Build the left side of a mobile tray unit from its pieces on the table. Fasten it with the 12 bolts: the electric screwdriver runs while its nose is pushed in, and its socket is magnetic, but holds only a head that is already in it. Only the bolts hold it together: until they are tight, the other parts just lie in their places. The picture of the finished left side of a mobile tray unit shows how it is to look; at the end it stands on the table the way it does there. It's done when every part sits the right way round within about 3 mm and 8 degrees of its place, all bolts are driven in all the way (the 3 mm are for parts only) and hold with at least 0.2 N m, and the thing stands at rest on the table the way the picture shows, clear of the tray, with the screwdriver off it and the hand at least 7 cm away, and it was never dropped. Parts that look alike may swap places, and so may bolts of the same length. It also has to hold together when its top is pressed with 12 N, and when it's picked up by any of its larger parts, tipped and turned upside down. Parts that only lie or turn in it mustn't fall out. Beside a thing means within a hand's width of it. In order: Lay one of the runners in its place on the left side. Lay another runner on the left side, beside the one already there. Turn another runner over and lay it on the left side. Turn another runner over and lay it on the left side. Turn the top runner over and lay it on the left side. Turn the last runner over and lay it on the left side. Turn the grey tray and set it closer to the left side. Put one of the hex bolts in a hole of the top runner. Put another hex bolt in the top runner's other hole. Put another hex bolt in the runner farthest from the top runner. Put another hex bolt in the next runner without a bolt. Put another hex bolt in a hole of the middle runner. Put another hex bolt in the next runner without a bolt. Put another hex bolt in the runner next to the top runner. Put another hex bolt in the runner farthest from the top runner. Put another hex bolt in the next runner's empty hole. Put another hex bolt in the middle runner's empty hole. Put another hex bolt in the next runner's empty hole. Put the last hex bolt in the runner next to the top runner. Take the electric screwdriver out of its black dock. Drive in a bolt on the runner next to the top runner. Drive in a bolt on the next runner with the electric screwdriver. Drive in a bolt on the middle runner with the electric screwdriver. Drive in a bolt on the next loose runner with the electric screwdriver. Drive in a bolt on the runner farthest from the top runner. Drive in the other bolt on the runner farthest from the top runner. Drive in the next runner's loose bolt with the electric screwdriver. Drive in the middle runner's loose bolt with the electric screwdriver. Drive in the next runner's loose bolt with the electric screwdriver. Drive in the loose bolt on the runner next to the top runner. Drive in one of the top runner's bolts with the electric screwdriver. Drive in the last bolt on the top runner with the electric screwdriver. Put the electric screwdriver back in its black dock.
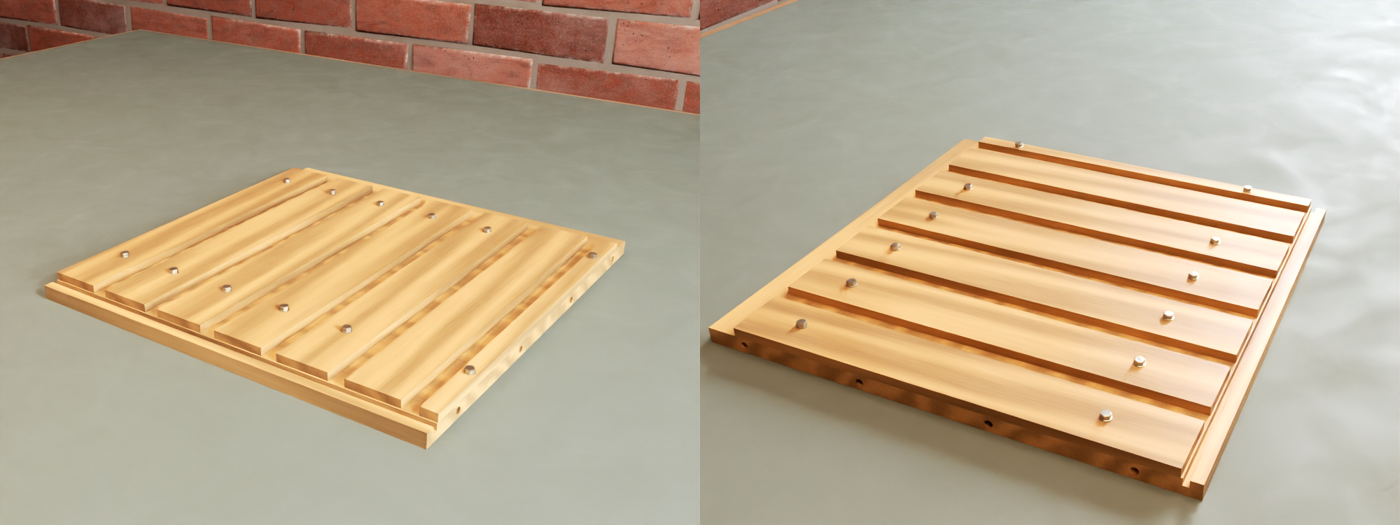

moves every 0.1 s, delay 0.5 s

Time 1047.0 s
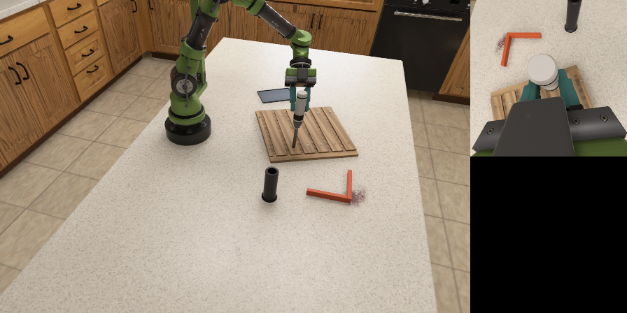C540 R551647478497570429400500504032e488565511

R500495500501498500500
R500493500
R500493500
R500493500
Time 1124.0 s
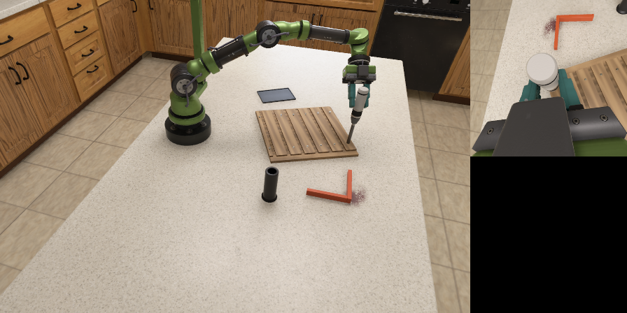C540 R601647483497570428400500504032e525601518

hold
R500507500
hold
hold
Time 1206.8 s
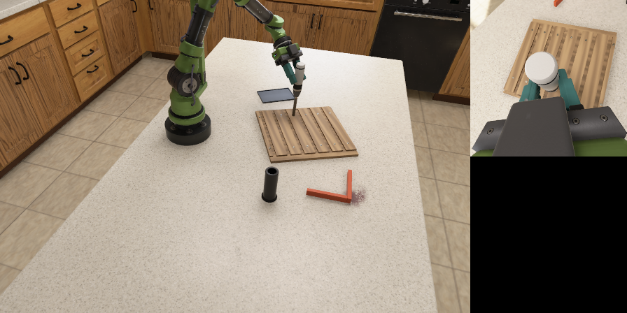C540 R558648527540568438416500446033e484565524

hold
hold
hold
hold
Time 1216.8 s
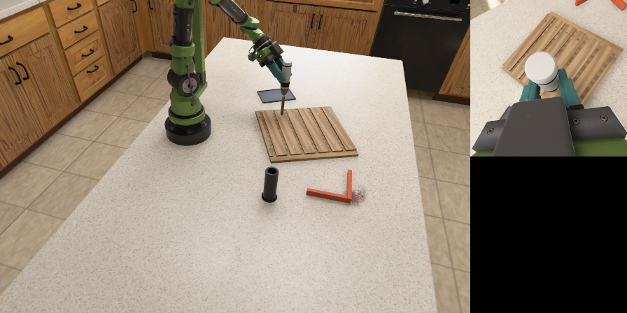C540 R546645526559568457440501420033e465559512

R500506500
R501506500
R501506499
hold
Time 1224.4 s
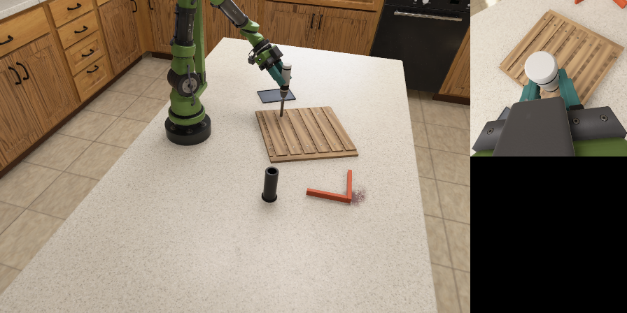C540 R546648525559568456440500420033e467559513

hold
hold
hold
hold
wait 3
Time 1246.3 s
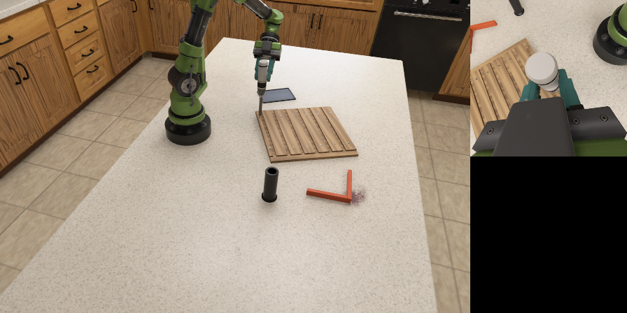C540 R524644522481568429403501526033e483564521

hold
hold
hold
R500500500
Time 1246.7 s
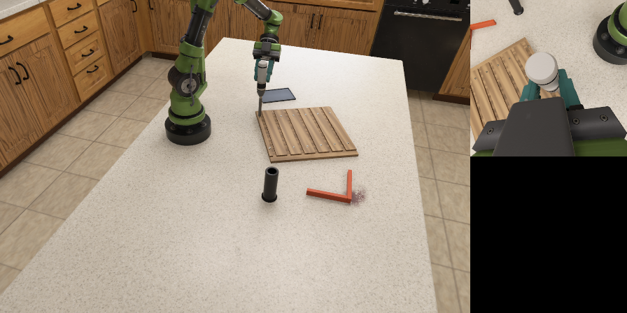C540 R523645522481568429403501526033e483565522

hold
hold
hold
hold
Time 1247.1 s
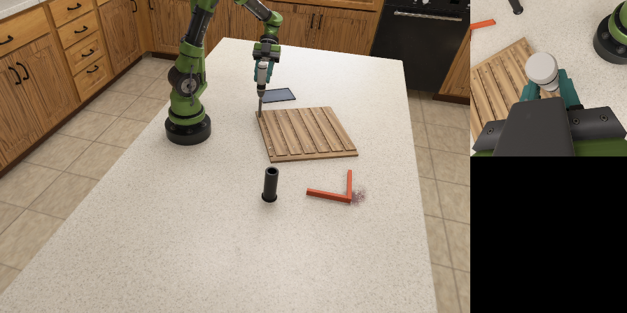C540 R524646522481568429403501526033e484565522

hold
hold
hold
hold
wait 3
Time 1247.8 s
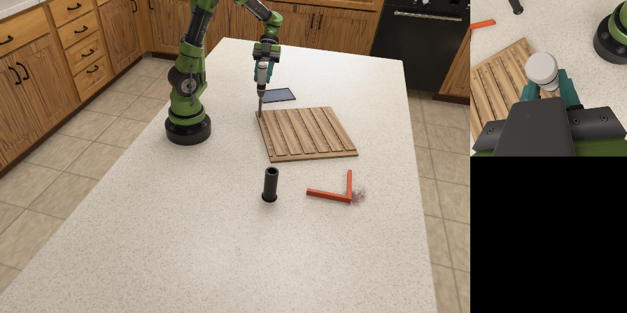C540 R524646522481568429403501526033e484565522

hold
hold
hold
hold
hold
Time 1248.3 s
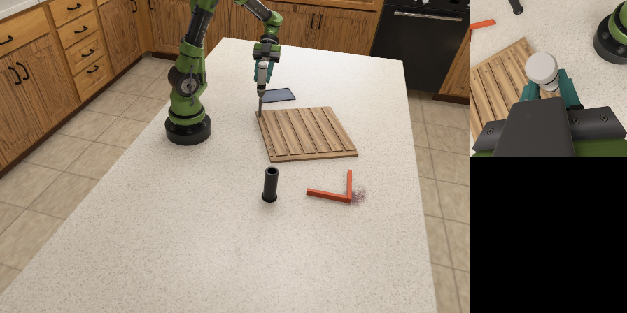C540 R524646522481568429403501526033e484565522

R500502500
R500503500
R500504500
R500504500
R499504500
R499504500
R499504500
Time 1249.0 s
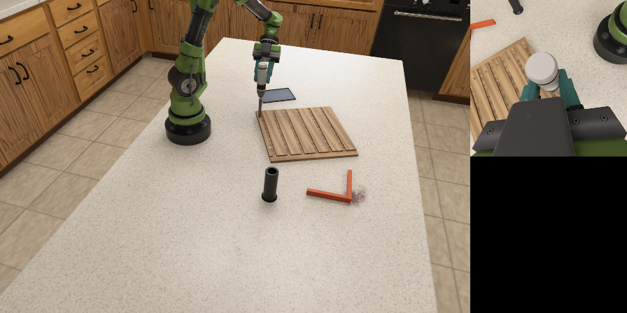C540 R524646523481568429403501526033e484565522

hold
R500504500
hold
hold
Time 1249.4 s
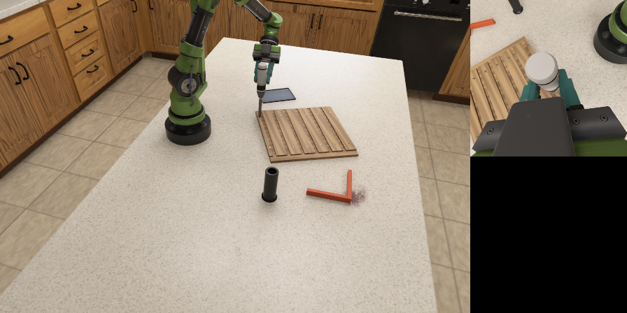C540 R524647523481567429403501526033e484565522

hold
R499504499
hold
hold
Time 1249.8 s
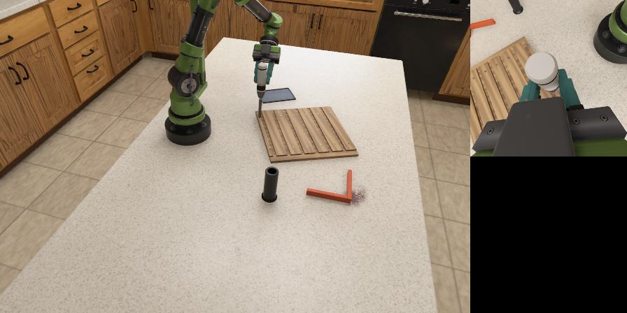C540 R524647523481567428403501526033e485565523

hold
hold
R500504499
hold
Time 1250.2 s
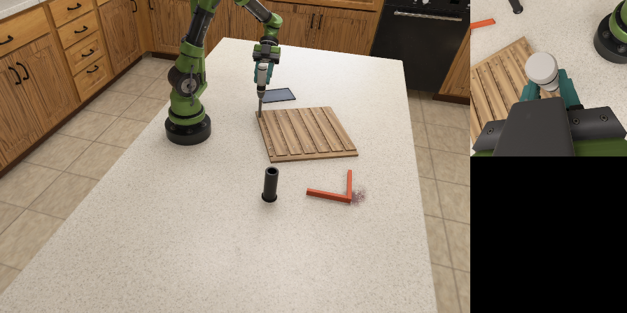C540 R524647523481567428403501526033e485565523

hold
hold
hold
hold
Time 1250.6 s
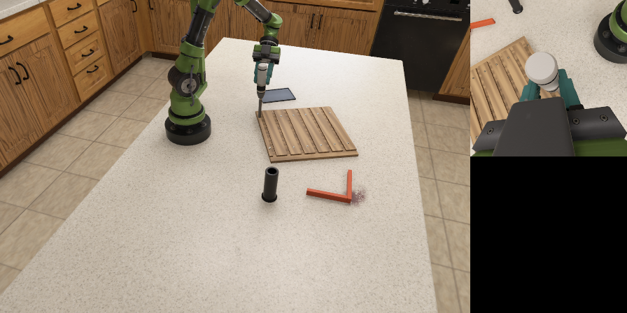C540 R524648523481567428403501526033e485565523

hold
hold
hold
R499503500
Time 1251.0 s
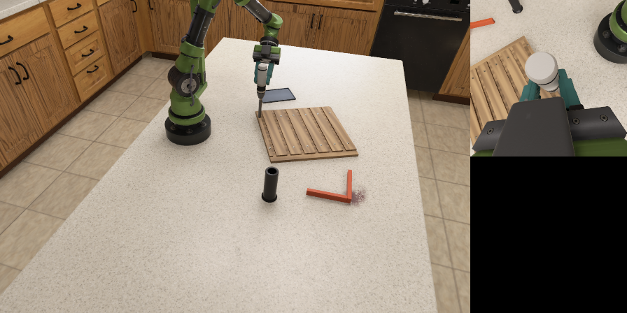C540 R524648523481567429403501526033e485565523

R499504499
hold
hold
hold
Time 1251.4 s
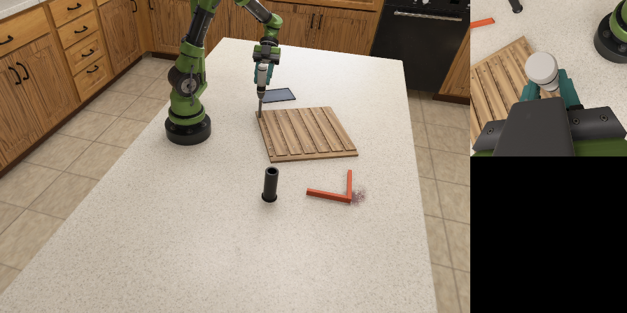C540 R524648523481567429403501526033e485565523

hold
hold
hold
hold
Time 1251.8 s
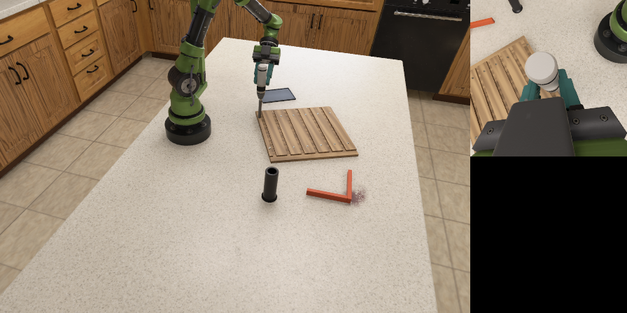C540 R524648523481568429403501526033e485565523

hold
hold
hold
hold
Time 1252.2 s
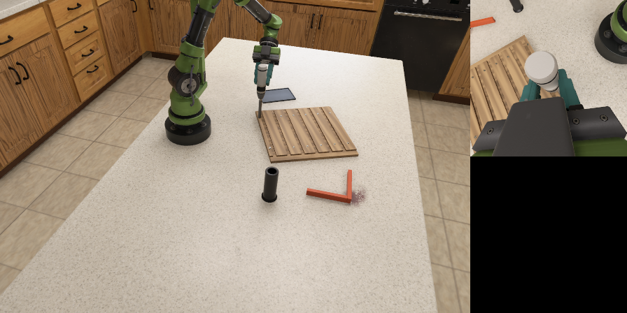C540 R524648523482568428403501525032e485565523

hold
hold
hold
hold
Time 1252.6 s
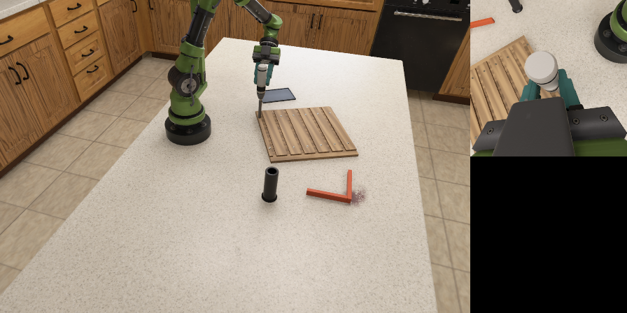C540 R524648523482568429403501526032e485565523

hold
hold
hold
hold
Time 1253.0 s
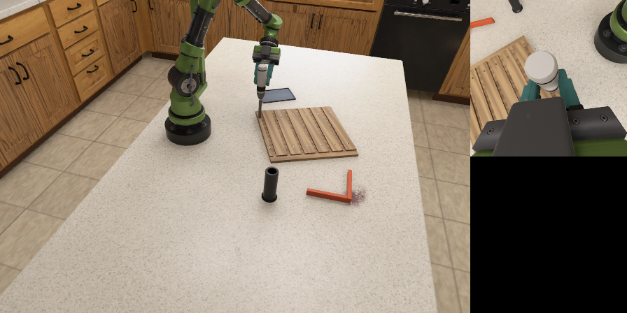C540 R524648523482568429403501526032e485565523

hold
hold
hold
hold
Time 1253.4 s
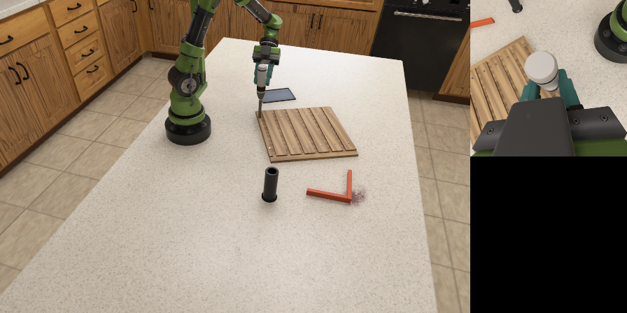C540 R524648523481568429403501526032e485565523

hold
hold
hold
hold
hold
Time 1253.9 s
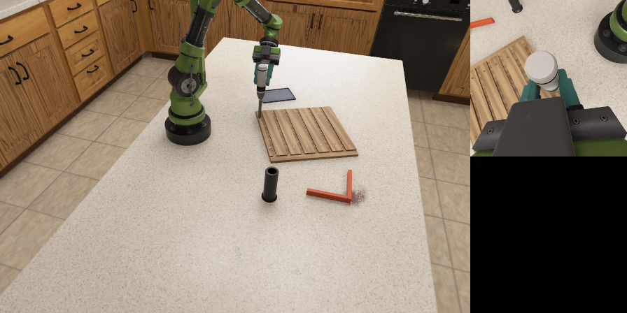C540 R524648523481568429403501526032e485565523

R500501500500499501500
R500498500500498501500
R499496500500497501500
R499495499501497500500
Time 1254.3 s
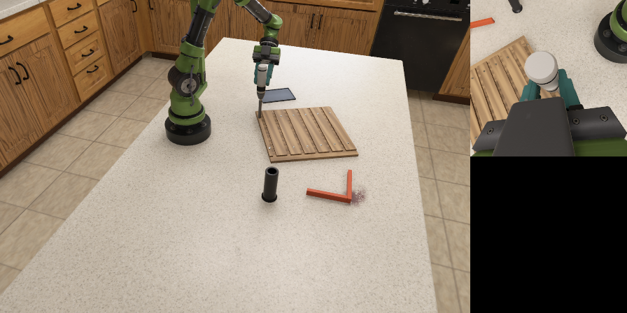C540 R524648523481568429403501526032e485565523

R499494500
R500493500
R500493500
R500493500
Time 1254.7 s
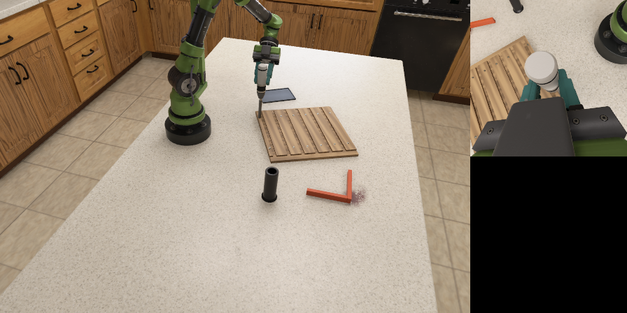C540 R524647523482567428403500524032e484565522

R500495501
hold
R500499500
hold
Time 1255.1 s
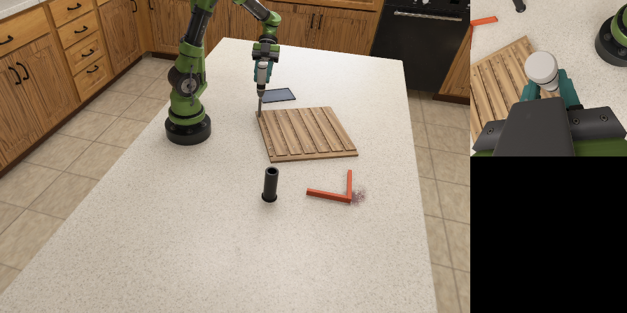C540 R523645522484568428402500522032e482564521

hold
hold
hold
hold
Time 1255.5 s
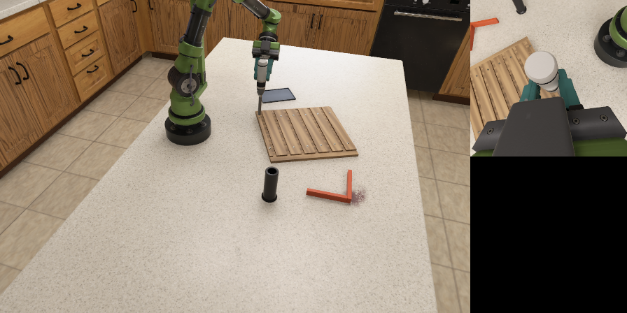C540 R523644522484568428402500522032e482564521

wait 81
R500498499
R501496495
R502494488
R504491478
R505490469499501500500
R505492460
R505494453500501500500
R506496450500501500500
R506499450
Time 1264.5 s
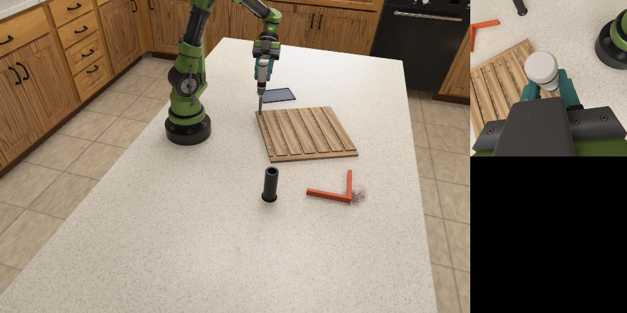C540 R524642519484568428402500522032e480563519

R506503452499501500500
R506505456500502500500
R506507463
R504508473
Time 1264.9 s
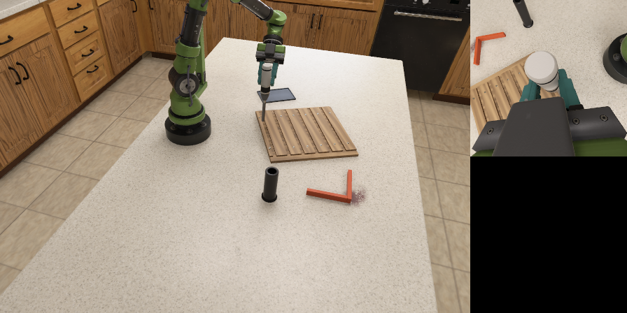C540 R526639501483568429403500524032e475561513

R503507484
R502505491
hold
hold
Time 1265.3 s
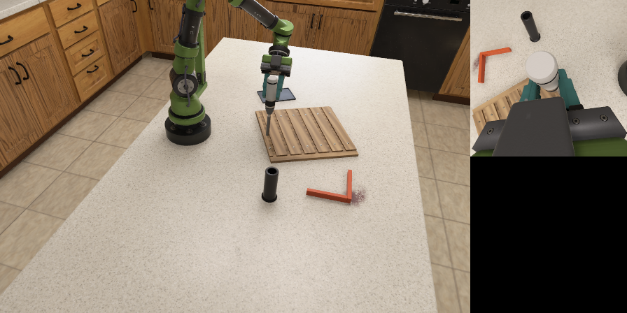C540 R529642479481568429403500526032e476561509

hold
hold
hold
hold
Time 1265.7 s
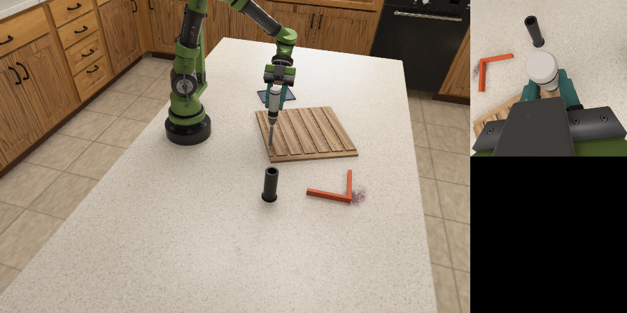C540 R530644474481568429403500526032e477561509

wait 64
R500500500
R500502500
R500504500
R500504500
R500503500
R499502500
R499502500
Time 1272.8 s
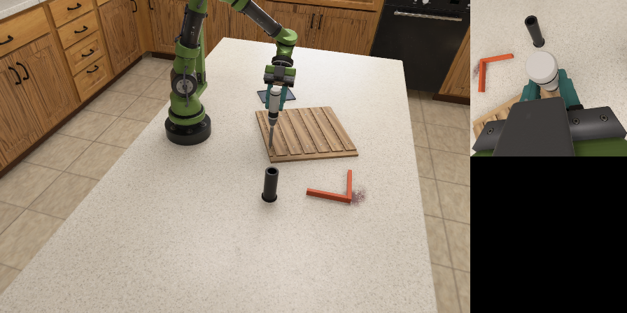C540 R530644475481568429403500526032e477561509

R500501500
R500502500
R500503500
R499504500
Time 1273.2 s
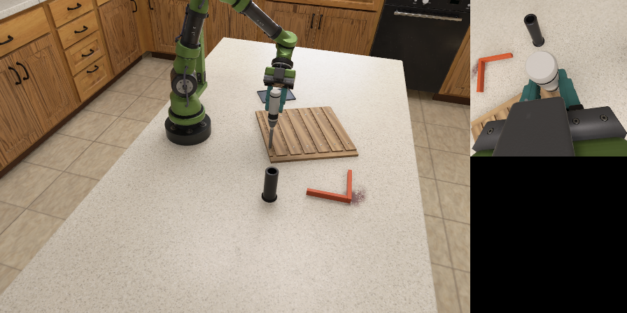C540 R530646474481568429403500526032e478561509

R499504500
R500504500
R500505500
R499505499
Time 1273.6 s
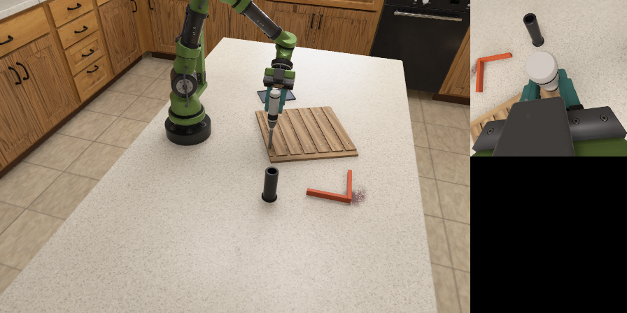C540 R530646474481568429403500526032e479561509

hold
R499504499
R499505500
hold
